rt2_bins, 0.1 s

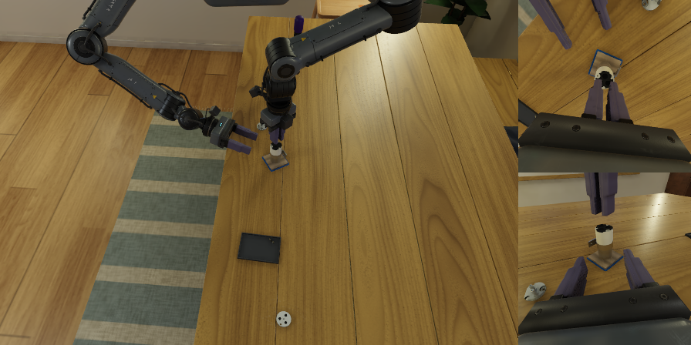R 386 -7 60, 36 91 -20, 93 -34 14, 60. L 418 74 119, 0 0 -100, -59 81 0, 12. Base. Camera 1116 -11 918, -58 3 -81, 5 100 0

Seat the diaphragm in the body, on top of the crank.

0 128 128 128 128 128 128 93 128 128 126 129 128 116 134 128 128 128
